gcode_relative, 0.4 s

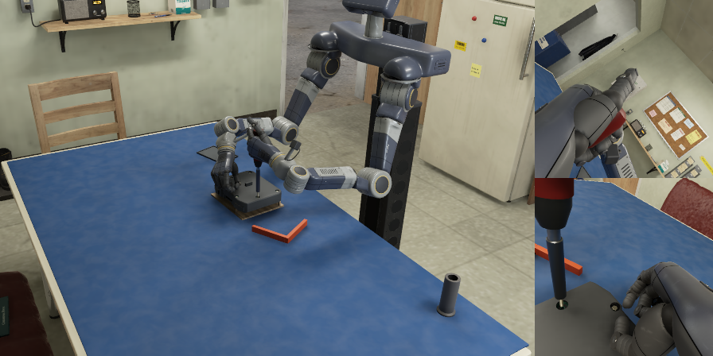R 590 24 828, -14 42 -90, 80 58 14, 3, tips 18 34 106, 18 61 107, 6 43 74, -10 40 66, -21 39 60. L 505 35 1046, -47 -85 26, -88 43 -19, 0, tips 69 -94 79, 21 -45 89, 5 -34 78, -11 -28 63, -27 -38 72. Base. Camera 1361 1496 1728, -46 -76 -45, -86 51 2

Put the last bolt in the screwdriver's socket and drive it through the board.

T1 G91 G1 X0.0 Y0.0 Z0.0 A0.0 B0.0 C0.0 S3.2
T2 G91 G1 X0.4 Y0.7 Z-6.6 A0.0 B0.0 C0.0 S0.2
